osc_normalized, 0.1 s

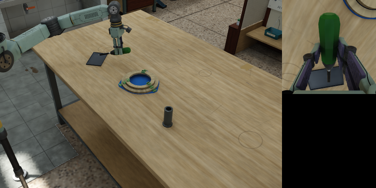R 859 -103 100, 0 -14 -99, -84 -53 8, 33. Base. Camera 39 -1313 927, 49 61 -62, 78 -63 0

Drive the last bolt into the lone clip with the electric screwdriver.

[-0.009, -0.017, 0.014, -0.019, -0.012, 0.021, 0.67, 0.000, 0.000, 0.000]
